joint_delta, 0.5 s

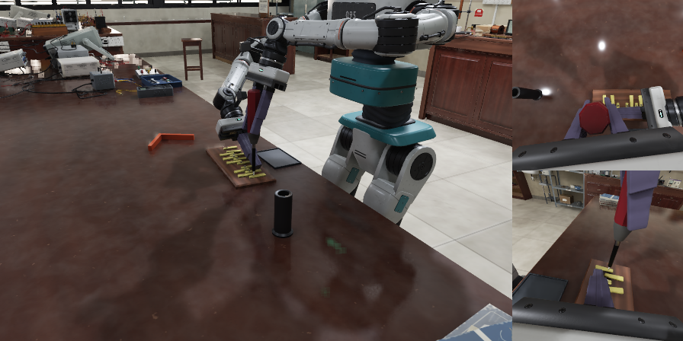R joints 65 22 -94 67 -48 42 -81, 504 73 35, -5 81 -58, 100 6 0, 0. L joints 89 30 -92 100 -111 83 -103, 538 109 162, 35 3 -94, 9 -100 0, 33. Torso joints 354. Base. Camera 973 1037 489, -40 -82 -40, -90 44 0

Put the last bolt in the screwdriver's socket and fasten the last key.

R496498502494500501495500 L497499498498497497500467 B500500500
